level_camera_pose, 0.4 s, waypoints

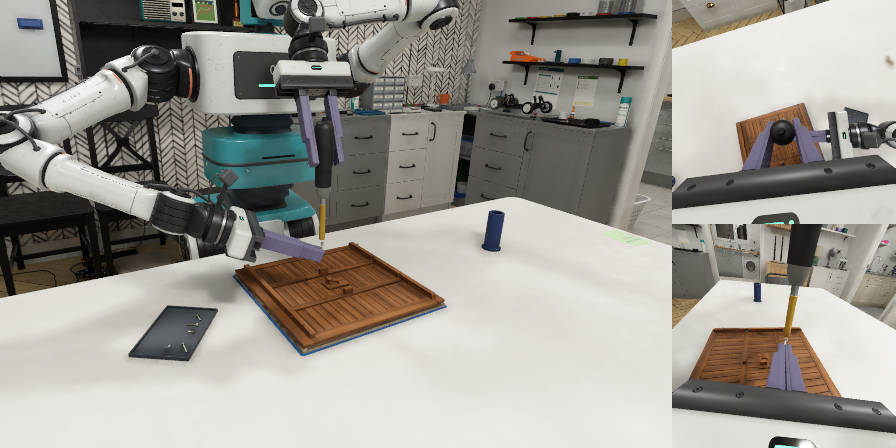R -26 350 778, 89 37 26, 28 1 -96, 0. L -11 169 771, 19 87 -45, -92 0 -39, 34. Base. Camera 457, 1 35 94, 100 -3 0
R493588444589537526528501404000 L497542443519587455408500461034 B500500500

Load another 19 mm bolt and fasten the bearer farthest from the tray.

R493588444590537524525501403000 L497542443520587455408500460000
